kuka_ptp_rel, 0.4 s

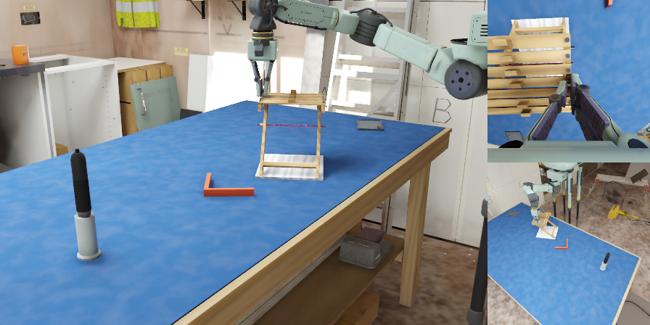R joints 16 108 -83 76 -75 101 -53, 761 229 226, 1 -1 -100, 90 43 1, 5. Torso joints 619. Base. Camera -122 1554 529, 56 -77 -32, -81 -58 -1

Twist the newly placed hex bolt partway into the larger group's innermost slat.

PTP_REL {A1 0.01, A2 1.82, A3 -2.32, A4 -0.09, A5 2.69, A6 -1.27, A7 32.14}
GRIP(0.0)
